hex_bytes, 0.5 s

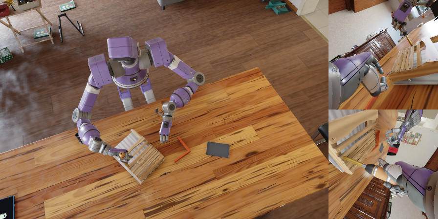R -313 1436 531, 45 37 -81, 86 6 51, 0, tips 66 96 78, 21 32 75, 5 28 62, -11 28 52. L -116 1532 728, -8 89 -45, 16 45 88, 2, tips 18 -34 106, 18 -60 108, 7 -43 74, -10 -40 66. Base. Camera 2397, -6 84 53, 100 7 0

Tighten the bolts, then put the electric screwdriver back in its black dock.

800800800800800800FFF800800800800800800800800800800800800800800800800800800FAA800800800800800800800800800800800800800800800
